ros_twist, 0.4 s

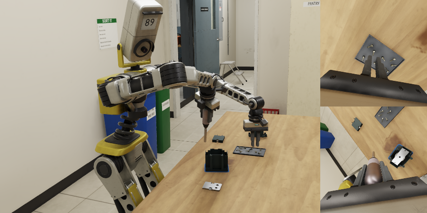R 332 105 224, -18 38 -91, 84 -42 -35, 35. L 520 296 46, 0 -1 -100, -92 -38 1, 12. Base. Camera 789 -1313 667, -42 87 -25, 90 42 -6

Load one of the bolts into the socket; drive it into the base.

right_twist: {linear: {x: 0.000, y: 0.000, z: 0.000}, angular: {x: 0.00, y: 0.00, z: 0.00}}
right_gripper: {position: 0.022}
left_twist: {linear: {x: 0.004, y: 0.003, z: -0.036}, angular: {x: 0.00, y: 0.00, z: 0.00}}
left_gripper: {position: 0.012}
cmd_vel: {linear: {x: 0.000, y: 0.000}, angular: {z: 0.000}}
